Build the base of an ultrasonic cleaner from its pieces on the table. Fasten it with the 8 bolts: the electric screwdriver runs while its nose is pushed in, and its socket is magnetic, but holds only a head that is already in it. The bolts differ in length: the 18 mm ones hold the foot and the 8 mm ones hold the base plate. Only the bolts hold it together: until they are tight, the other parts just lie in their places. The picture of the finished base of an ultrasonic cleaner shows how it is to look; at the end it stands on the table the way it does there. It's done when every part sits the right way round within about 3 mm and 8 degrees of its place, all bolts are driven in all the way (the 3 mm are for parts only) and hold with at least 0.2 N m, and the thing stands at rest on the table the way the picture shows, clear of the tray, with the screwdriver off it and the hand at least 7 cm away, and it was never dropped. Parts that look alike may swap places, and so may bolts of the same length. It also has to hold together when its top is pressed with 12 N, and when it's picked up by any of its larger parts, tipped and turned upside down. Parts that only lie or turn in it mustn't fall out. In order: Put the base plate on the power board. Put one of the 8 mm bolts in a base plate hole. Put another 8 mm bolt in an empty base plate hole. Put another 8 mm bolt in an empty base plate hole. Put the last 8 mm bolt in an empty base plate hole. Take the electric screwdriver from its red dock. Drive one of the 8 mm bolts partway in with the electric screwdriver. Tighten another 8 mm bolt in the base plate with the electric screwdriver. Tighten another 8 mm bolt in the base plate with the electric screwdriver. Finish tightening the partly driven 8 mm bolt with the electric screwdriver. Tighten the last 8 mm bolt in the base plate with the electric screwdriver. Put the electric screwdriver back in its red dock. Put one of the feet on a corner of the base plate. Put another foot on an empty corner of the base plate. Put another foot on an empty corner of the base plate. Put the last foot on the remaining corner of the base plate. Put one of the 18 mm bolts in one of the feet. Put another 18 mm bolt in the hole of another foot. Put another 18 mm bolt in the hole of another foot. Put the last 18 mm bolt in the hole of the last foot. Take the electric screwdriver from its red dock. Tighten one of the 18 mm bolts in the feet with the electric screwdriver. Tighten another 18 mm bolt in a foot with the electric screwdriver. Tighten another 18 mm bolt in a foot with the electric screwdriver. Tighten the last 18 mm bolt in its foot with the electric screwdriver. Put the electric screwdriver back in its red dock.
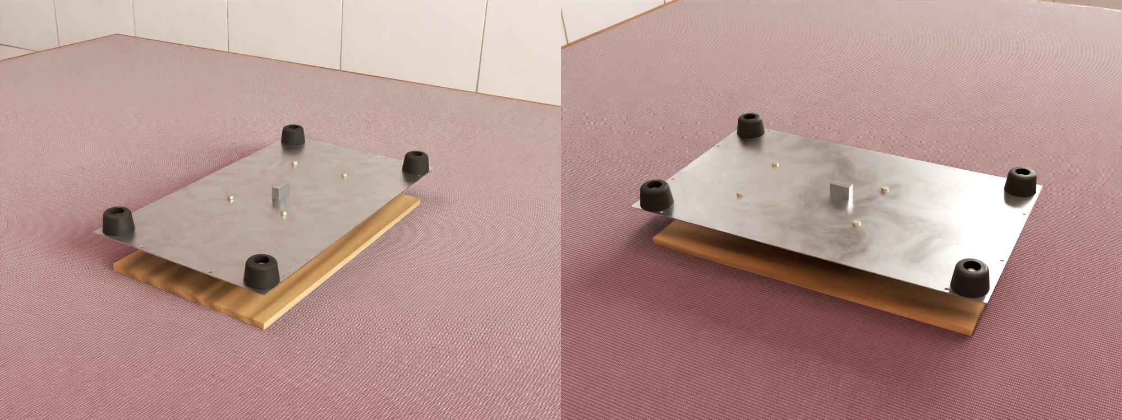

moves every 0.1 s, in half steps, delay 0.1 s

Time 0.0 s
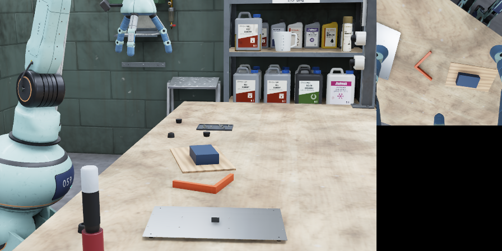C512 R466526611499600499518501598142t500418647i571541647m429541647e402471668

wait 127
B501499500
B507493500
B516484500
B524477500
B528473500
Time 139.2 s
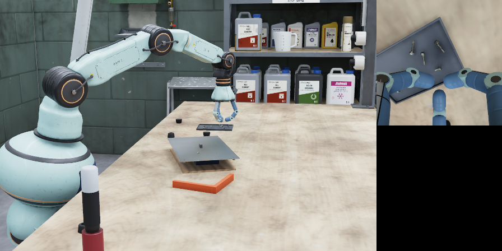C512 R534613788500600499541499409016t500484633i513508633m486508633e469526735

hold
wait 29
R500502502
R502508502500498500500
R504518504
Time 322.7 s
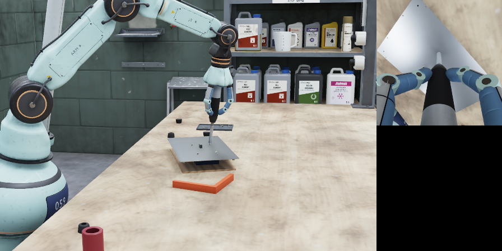C512 R520582682489599512541516410023t500480646i516510646m482510646e450495642

R498506500t497527484m534477472
Rt497527484m534477471
R498506502t497527484
R498504502498500498500t497527484
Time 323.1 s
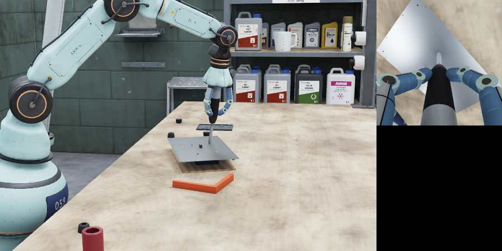C512 R519582682489599512541515410023t500481646i516510646m482510646e449495642

R494504508494500496500t497527484
R489502515490500492500t497527484
R485502517487500489500t497527484
R485504519485500487500t497527484m534477472
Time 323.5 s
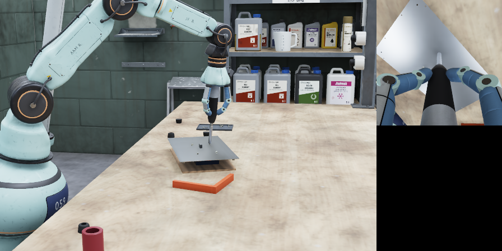C512 R518582684494600505542507410023t500481646i516510646m482511646e447493644

R487504517488500491500t497527484
R491502512492500492500t497527484
R494504508t497527484
Rt497527484
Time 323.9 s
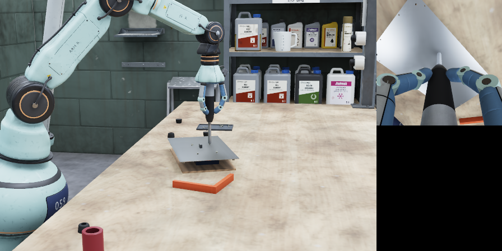C512 R516582686500600498542498409023t500481646i516510646m482511646e444491646

Rt497527484
Rt497527484
Rt497527484
Rt497527484
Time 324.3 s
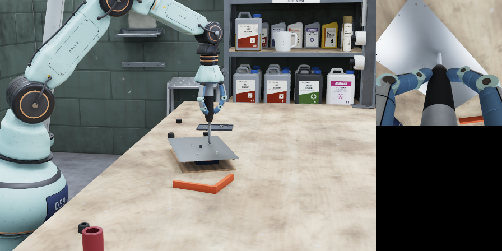C512 R516582686500600498542498409023t500481646i516510646m482511646e444491646

Rt497527484
Rt497527484
Rt497527484
Rt497527484
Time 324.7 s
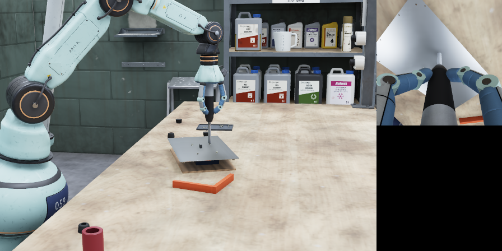C512 R516582686500600498542498409023t500481646i516510646m482511646e444491646

Rt497527484
R500506500t497527484
R500508500t497527484
R500510500t497527484
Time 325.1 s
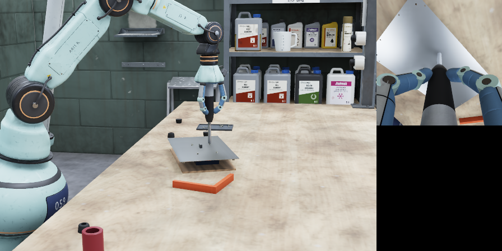C512 R516582686501600498542498409023t500481646i516510646m482511646e444491646

R500512500t497527484
Rt497527484
R500510500t497527484
Rt497527484
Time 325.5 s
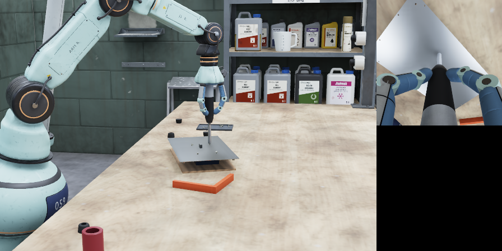C512 R516582686501600498542498409023t500481646i516510646m482511646e444491646

Rt497527484
Rt497527484
Rt497527484
R500510502t497527484
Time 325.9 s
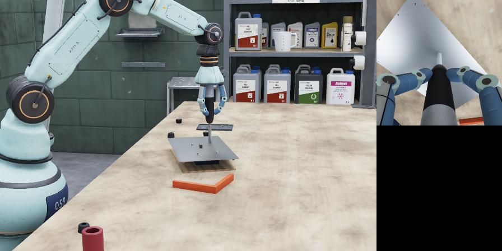C512 R516582686501600498542498409023t500481646i516510646m482511646e444491646

Rt497527484
Rt497527484
Rt497527484
R498510500t497527484
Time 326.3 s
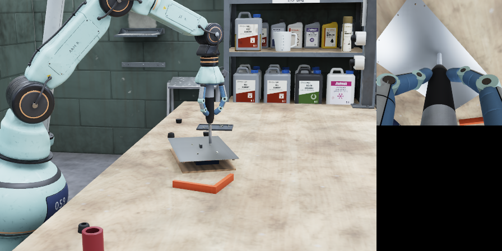C512 R516583686501600498542498409023t500481646i516510646m482511646e444491646

Rt497527484
R498510502t497527484
Rt497527484
Rt497527484
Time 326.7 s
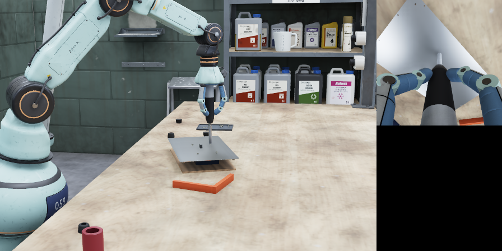C512 R516583686501600498542498409023t500481646i516510646m482511646e444491646

Rt497527484
R498512500t497527484
Rt497527484
Rt497527484
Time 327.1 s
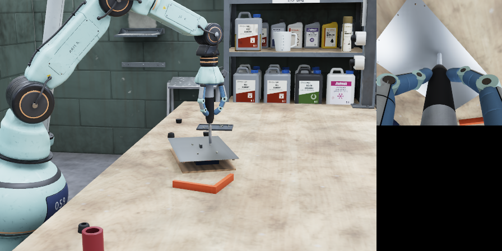C512 R516583686501600498542498409023t500481646i516510646m482511646e444491646

R498512502t497527484
Rt497527484
Rt497527484
Rt497527484
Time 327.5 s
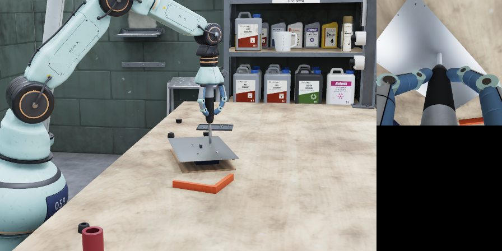C512 R516583686501600498542498409023t500481646i516510646m482511646e444491646

R498514502t497527484
Rt497527484
Rt497527484
Rt497527484m534476471
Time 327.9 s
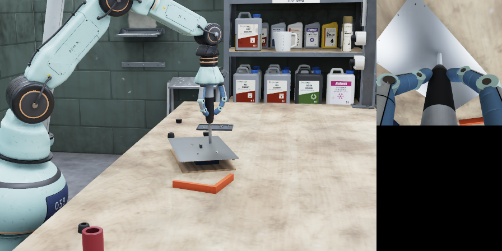C512 R516583686501600498542498409023t500481646i516510646m482511646e444491646

Rt497527484
Rt497527484
R498514500t497527484
Rt497527484
Rt497527484
Rt497527484
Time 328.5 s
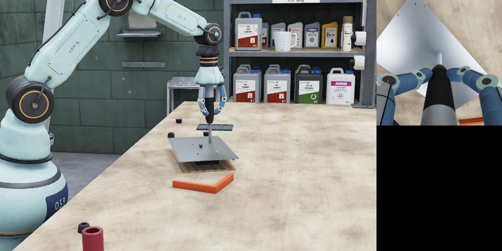C512 R516583686501600498542498409023t500481646i516510646m482511646e444491646

R500516500t497527484
Rt497527484
R500500502500500500500t497527484
R500500502500500502500t497527484
Rt497527484
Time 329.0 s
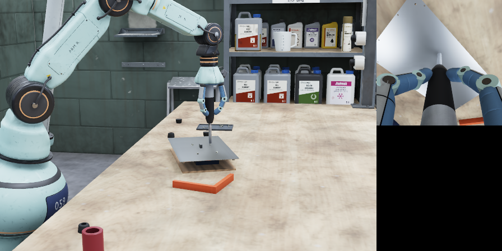C512 R516582686502600498542498409023t500481646i516510646m482511646e444491646

R500506500t497527484
Rt497527484
Rt497527484
Rt497527484
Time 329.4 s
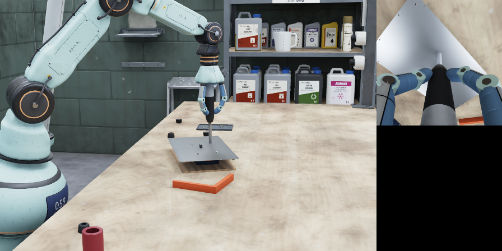C512 R516582686501600498542498409023t500481646i516510646m482511646e444491646

Rt497527484
R502504498502500504500t497527484
R508504494506500510500t497527484
R514504489511500516500t497527484
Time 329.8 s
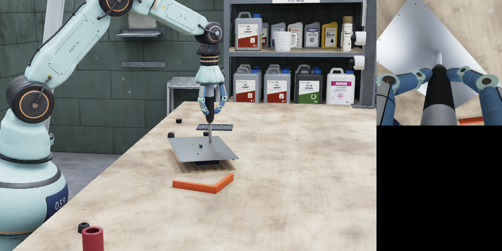C512 R517582685500600499542499409023t500481646i516510646m482511646e445492645

R516506489511500518500t497527484
R512508493509500514500t497527484
R504510498t497527484
R498512500t497527484
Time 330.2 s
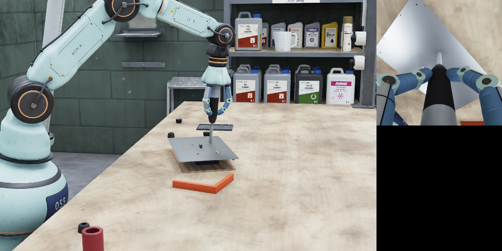C512 R519582683490599506542509410023t500481646i516510646m482511646e450496645

R498514502t497527484
R498514504498500502500t497527484
R500512508494500504500t497527484
R502512510492500506500t497527484
